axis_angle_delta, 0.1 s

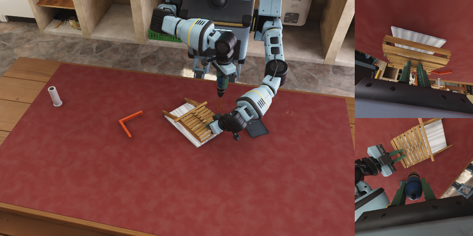R 482 80 293, 0 0 -100, -77 -64 0, 36. L 567 50 103, -45 -54 -71, 77 -64 0, 17. Base. Camera 1561 153 1241, -65 -17 -74, -22 97 -3

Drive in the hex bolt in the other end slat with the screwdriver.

right position: 1.8 0.8 -0.2; rotation: 0.74 0.37 -0.56 0.1; gripper: 2.6
left position: -0.1 0.0 -0.1; rotation: 0.56 -0.82 -0.14 0.3; gripper: 1.0
